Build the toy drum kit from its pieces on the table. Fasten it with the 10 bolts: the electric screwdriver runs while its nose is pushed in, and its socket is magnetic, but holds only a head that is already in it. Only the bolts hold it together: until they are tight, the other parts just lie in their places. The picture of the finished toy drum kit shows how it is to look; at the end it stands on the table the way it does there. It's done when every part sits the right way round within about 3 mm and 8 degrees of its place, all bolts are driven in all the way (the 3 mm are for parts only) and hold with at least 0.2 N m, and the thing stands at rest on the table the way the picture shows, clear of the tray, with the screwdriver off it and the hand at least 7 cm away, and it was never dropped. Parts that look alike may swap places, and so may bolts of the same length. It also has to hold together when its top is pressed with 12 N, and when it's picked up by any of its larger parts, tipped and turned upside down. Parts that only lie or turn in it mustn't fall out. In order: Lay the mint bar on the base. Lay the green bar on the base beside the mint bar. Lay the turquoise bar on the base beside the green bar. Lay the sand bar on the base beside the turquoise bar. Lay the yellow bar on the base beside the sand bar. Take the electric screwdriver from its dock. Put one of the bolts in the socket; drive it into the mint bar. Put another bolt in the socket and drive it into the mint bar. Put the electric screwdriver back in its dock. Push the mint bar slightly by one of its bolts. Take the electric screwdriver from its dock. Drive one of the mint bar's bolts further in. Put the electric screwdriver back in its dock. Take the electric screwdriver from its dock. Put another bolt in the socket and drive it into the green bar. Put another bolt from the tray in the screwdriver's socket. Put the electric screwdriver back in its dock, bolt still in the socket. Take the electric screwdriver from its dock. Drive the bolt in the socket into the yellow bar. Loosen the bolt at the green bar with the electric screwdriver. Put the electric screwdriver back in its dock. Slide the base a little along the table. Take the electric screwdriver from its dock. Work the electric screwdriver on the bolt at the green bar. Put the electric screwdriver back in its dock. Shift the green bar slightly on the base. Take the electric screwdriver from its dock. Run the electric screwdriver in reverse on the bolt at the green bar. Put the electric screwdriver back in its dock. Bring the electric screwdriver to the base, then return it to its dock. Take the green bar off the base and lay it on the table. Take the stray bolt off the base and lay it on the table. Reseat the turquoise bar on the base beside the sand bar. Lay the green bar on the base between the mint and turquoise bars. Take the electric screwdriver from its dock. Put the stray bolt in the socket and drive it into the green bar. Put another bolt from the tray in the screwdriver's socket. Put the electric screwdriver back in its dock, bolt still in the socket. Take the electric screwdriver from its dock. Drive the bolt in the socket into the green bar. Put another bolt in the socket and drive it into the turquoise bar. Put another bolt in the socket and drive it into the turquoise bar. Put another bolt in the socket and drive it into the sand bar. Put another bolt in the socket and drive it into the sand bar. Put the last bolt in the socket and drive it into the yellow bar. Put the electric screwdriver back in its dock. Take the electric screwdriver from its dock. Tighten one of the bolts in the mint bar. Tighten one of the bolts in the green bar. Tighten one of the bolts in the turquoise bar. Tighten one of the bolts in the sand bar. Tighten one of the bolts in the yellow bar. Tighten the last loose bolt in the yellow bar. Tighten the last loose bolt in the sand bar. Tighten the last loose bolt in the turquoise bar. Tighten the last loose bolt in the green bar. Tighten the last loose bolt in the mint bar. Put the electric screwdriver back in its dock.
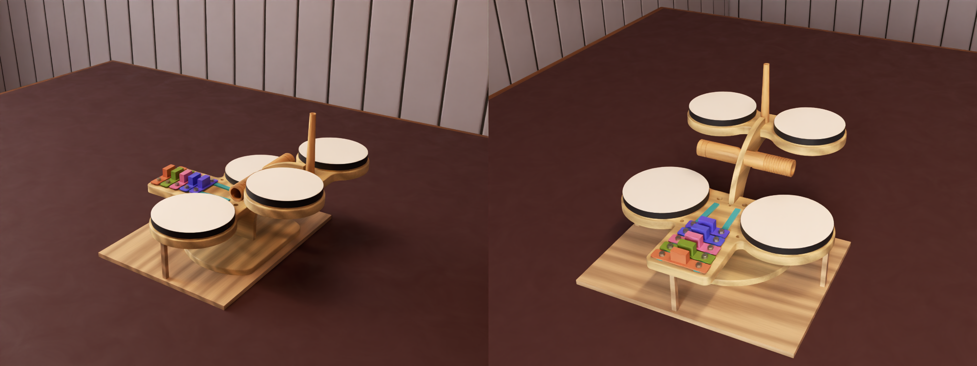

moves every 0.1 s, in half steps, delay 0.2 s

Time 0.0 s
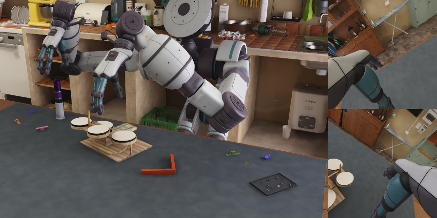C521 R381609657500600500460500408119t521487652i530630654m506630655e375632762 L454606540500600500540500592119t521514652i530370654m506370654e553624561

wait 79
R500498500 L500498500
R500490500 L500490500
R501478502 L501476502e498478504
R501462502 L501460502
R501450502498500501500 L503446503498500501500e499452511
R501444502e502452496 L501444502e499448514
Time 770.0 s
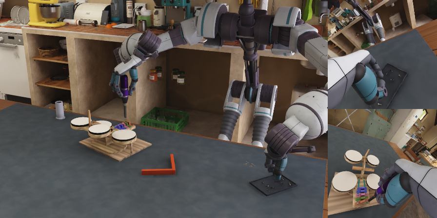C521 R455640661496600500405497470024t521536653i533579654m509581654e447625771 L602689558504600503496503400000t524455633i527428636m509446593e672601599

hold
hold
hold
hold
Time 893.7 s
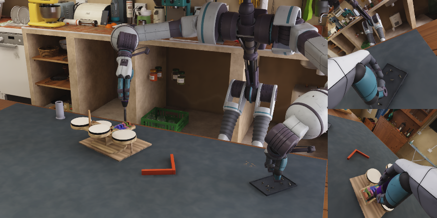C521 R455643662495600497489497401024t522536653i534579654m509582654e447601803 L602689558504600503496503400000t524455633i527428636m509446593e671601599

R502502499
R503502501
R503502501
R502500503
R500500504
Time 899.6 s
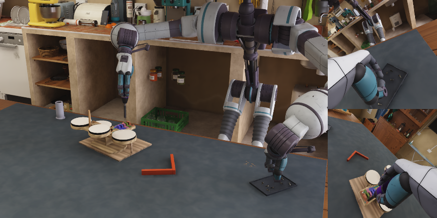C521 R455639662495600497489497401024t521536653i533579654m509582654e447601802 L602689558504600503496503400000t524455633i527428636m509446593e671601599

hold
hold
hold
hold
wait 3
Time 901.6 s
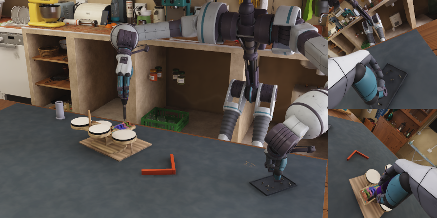C521 R455642662495600497489497401024t522536653i533579654m509582654e447601802 L602689558504600503496503400000t524455633i527428636m509446593e671601599

hold
hold
hold
hold
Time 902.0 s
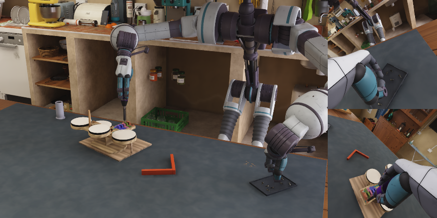C521 R455642662495600497489497401024t522536653i533579654m509582654e447601802 L602689558504600503496503400000t524455633i527428636m509446593e671601599

hold
R500500500
hold
R501500502
R501500502
hold
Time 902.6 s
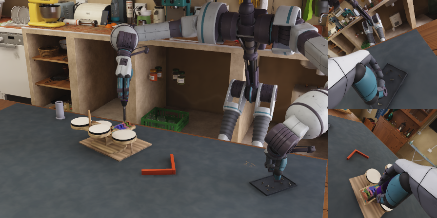C521 R455643662495600497489497401024t522536653i533579654m509582654e447601802 L602689558504600503496503400000t524455633i527428636m509446593e671601599

R500500500
hold
R500500500
R500500500
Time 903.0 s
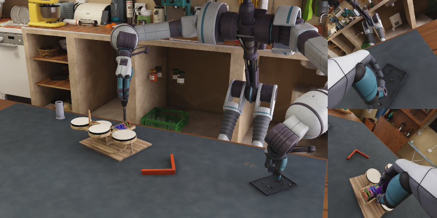C521 R455643662495600497489497401024t522536653i533579654m509582654e447601802 L602689558504600503496503400000t524455633i527428636m509446593e671601599

hold
R500500500
hold
hold
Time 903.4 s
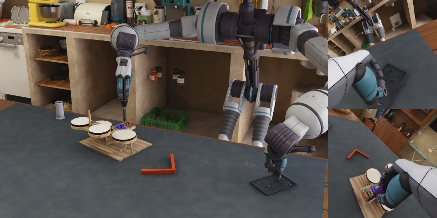C521 R454643662495600497489497401024t522536653i533579654m509582654e447602802 L602689558504600503496503400000t524455633i527428636m509446593e671601599

hold
hold
hold
hold
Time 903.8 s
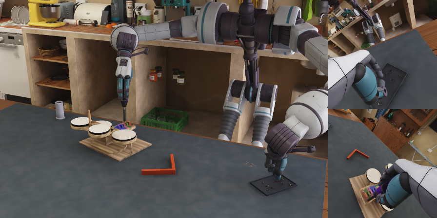C521 R454644662495600497489497401024t522536653i533579654m509582654e447602802 L602689558504600503496503400000t524455633i527428636m509446593e671601599

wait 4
R501498502
R499496503
R501494502
R503494498
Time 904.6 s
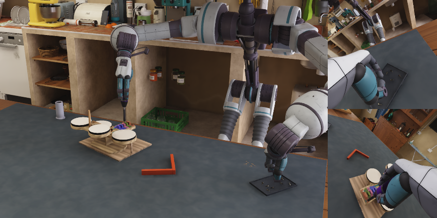C521 R455643662495600497489497401024t522536653i533579654m509582654e447601803 L602689558504600503496503400000t524455633i527428636m509446593e671601599

R505496497
R503498498
R502498499
hold
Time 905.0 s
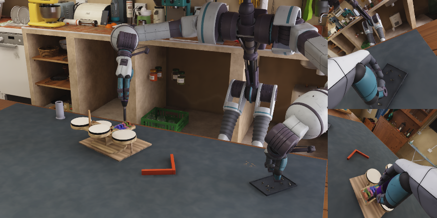C521 R455643662495600497489497401024t522536653i533579654m509582654e447602802 L602689558504600503496503400000t524455633i527428636m509446593e671601599

hold
hold
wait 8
R502498499
R502500499i499492498
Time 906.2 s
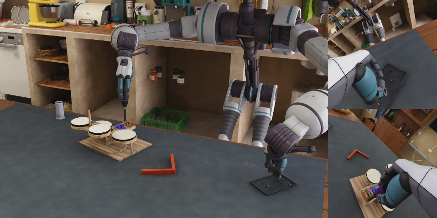C521 R455643662495600497489497401024t522536653i533579654m509582654e447602802 L602689558504600503496503400000t524455633i527428636m509446593e671601599

hold
R500500500
R500500500
Ri498493498
Rt501523493
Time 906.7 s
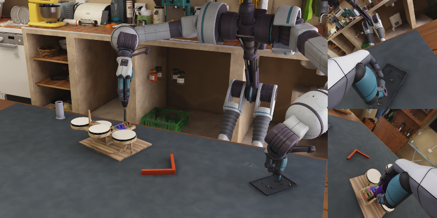C521 R455643661495600497489497401024t522536653i533579654m509582654e447603802 L602689558504600503496503400000t524455633i527428636m509446593e671601599

R501500502
hold
R499500503
R497500499
hold
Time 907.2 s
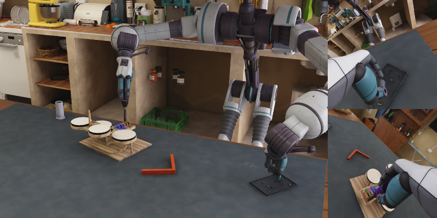C521 R455643662495600497489497401024t522536653i533579654m509582654e447602802 L602689558504600503496503400000t524455633i527428636m509446593e671601599

R498500497
Rm499486495
R501498497
R503498498
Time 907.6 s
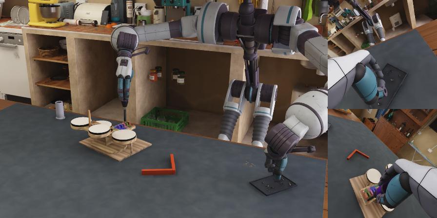C521 R455643661495600497489497401024t522536653i533579654m509582654e447603802 L602689558504600503496503400000t524455633i527428636m509446593e671601599

R504500500m500485494
hold
R502498503
R502498503
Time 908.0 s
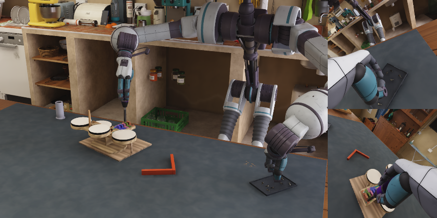C521 R455644661495600497489497401024t522536653i533579654m509582654e447604801 L602689558504600503496503400000t524455633i527428636m509446593e671601599

R500498504
R499500503i499493498
R499500503
R498500501t501522493
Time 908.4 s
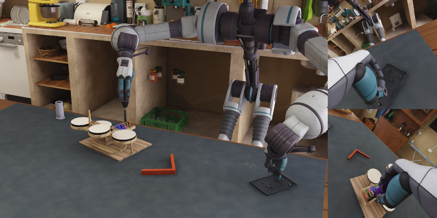C521 R455644662495600497489497401024t522536653i533579654m509582654e447602802 L602689558504600503496503400000t524455633i527428636m509446593e671601599

R497500499
R499500498
R502500499
R503502498
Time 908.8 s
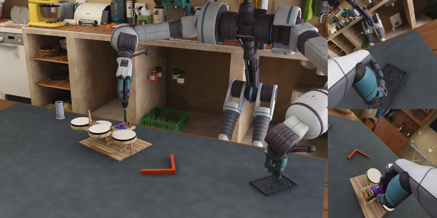C521 R455644662495600497489497401024t522536653i533579654m509582654e447602802 L602689558504600503496503400000t524455633i527428636m509446593e671601599

hold
R503500501
R504500502t501523493
hold
